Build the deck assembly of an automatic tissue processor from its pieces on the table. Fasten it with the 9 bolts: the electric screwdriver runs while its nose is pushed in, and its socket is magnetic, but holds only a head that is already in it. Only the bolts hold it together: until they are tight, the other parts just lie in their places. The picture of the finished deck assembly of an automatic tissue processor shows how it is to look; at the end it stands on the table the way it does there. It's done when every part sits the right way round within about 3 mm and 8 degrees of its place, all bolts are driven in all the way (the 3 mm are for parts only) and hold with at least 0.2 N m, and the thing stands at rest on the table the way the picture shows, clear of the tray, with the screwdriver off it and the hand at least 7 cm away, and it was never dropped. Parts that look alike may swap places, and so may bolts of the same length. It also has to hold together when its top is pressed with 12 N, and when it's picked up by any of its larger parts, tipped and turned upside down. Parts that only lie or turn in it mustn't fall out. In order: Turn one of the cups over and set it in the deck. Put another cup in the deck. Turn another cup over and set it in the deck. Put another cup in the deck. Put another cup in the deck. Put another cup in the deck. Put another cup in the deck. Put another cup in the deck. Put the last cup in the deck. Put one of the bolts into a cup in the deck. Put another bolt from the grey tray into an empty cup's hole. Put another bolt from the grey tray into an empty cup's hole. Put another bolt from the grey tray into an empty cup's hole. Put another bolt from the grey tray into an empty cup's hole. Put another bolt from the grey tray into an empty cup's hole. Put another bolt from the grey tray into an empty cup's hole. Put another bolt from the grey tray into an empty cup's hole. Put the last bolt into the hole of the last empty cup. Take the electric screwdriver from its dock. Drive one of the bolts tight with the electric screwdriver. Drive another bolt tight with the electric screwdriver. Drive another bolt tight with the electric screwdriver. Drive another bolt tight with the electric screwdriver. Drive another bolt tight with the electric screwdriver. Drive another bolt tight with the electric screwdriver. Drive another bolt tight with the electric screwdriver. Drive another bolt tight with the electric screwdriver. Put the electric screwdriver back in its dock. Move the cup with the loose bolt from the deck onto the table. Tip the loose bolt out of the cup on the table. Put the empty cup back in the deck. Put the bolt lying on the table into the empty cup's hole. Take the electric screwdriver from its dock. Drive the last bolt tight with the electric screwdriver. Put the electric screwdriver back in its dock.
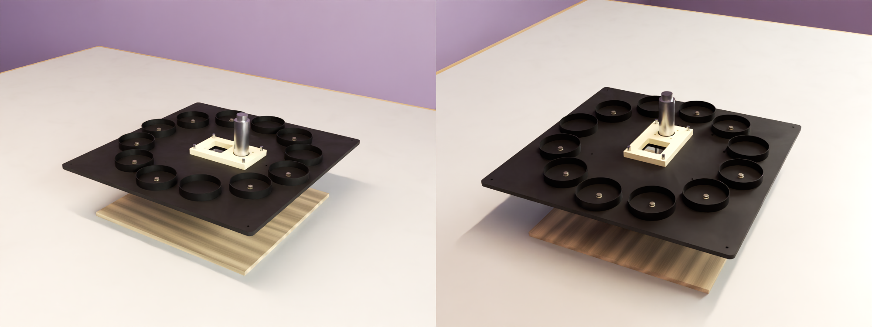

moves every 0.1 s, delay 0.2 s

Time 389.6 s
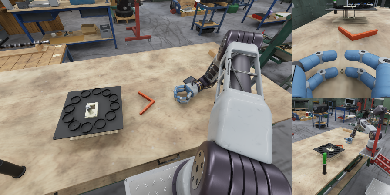C548 R547647380411526462460500592012t518486630i518514630m482514631r482486631e581553354 E484548

R499503500
R500502500500500499500
R500502500
hold
R500502500
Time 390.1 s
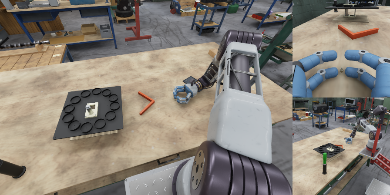C548 R547648380412528461460500591012t518486630i518514630m482514631r482486631e580553355 E484548

R500500500
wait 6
Rm500499500
hold
hold
Rt500502500i500498500m500497500r500503500
Rt500505500i500496500m500495500r500505500
Rm500495500r500505500
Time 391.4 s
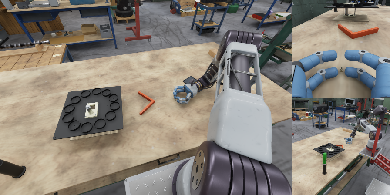C548 R547648380412528461460500591012t518486630i518514630m482514631r482486631e580553355 E484548

Rt500504501i500496501m500495500r500505500
Rt500503501i500495501m500495500r500505500
Rt500503500i500495500m500495500r500505500
Rt500504500i500495500m500499500r500502500
Rt500501498i500498498m500496497r500504497
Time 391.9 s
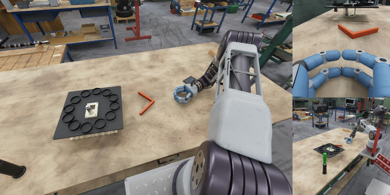C548 R547648380412528461460500591000t518492631i518508631m482508631r482492631e580553355 E484548

Rt500502497i500495496m500493495r500507495
Rt500503496i500493494m500491494r500509494
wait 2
Rt500502499i500496498m500492495r500508495
Rm500493496r500507496
Rt500501500i500497499m500494496r500506496
Ri500498499
Rm500495497r500505497
Rt500501499i500498499
Ri500498499
Ri500499499
Rm500496497r500504497
Rt500501500
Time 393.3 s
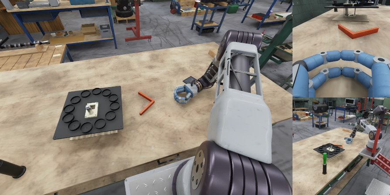C548 R547648380412528461460500591000t518493630i518506630m482508631r482492631e580553355 E484548

hold
R498495500500500499500m500496498
R494487499501500498500r500504498
R486479498502500496500
R478475497504499493500
R471471495505499490500
R465468494505499488500
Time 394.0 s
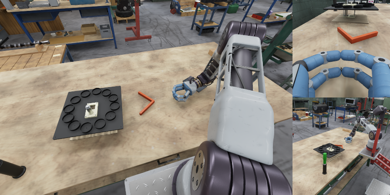C548 R542642379413532462460500591000t518493630i518506630m482508631r482492631e578546354 E484548

R461468493506499487500
R458470493507498486500
R454473492508498485500
R450477492508498484500
R447482491508499483500
